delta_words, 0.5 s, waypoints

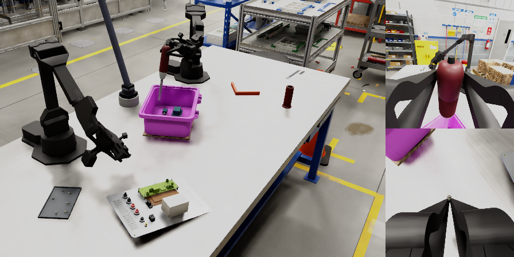R -216 786 1095, 43 80 41, 56 12 -82, 2. L -95 503 1419, -68 4 -73, -73 1 68, 35. Camera 852, 2 52 86, 100 -3 0

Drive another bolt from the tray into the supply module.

R right 51 up 15 away 95 tipaway 7 ccw 12 tipright 11 close 2 L right 14 down 29 near 82 tipnear 7 ccw 3 tipleft 7 close 10
